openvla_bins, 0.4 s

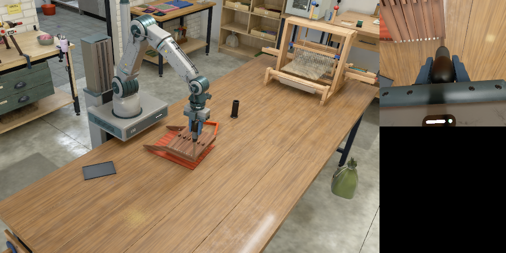R 25 18 1552, -6 86 51, 86 30 -40, 34. Base. Camera 1863, 4 -83 -55

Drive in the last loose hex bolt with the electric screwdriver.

128 130 128 128 128 128 56 128 128 128
